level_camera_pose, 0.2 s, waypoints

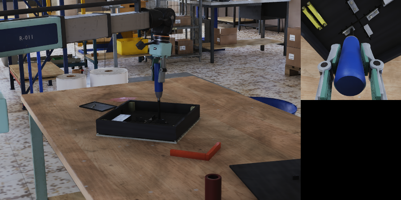R 19 386 1855, -11 99 -8, -61 0 79, 31. Base. Camera 583, -1 25 97, 100 2 0
R505596714489599492439500579031 B500500500

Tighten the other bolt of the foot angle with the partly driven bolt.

R505597714490599492439500580022
